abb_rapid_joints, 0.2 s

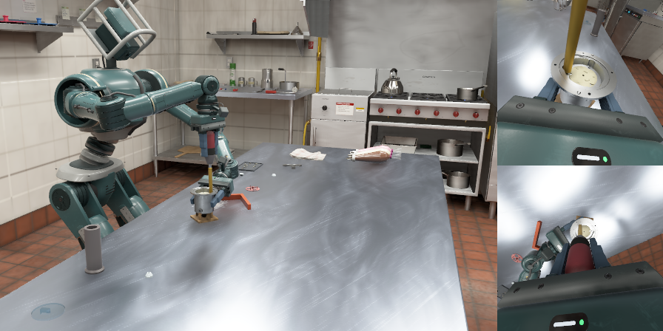R joints 88 39 -75 94 -92 102 -107, 497 -183 225, 4 -1 -100, -34 -94 -1, 36. L joints 61 5 -89 59 -33 36 -93, 477 -189 60, -8 -95 -30, -100 8 0, 63. Torso joints 351. Base. Camera 1100 -1589 553, -31 92 -24, 95 32 1
T_ROB_R: MoveAbsJ [88.3,38.9,-75.4,93.6,-92.2,102.4,-106.5], vmax, fine, tool0;
T_ROB_R: g_MoveTo 35.6;
T_ROB_L: MoveAbsJ [60.7,5.4,-89.1,59.2,-33.4,35.7,-92.8], vmax, fine, tool0;
T_ROB_L: g_MoveTo 62.7;
Set_torso [350.7];
Set_base [0.0,0.0,0.0];

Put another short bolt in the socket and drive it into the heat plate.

T_ROB_R: MoveAbsJ [88.7,38.7,-75.2,93.3,-92.0,102.9,-106.5], vmax, fine, tool0;
T_ROB_R: g_MoveTo 0.0;
T_ROB_L: MoveAbsJ [60.4,5.1,-89.1,58.5,-33.4,36.1,-93.1], vmax, fine, tool0;
T_ROB_L: g_MoveTo 52.8;
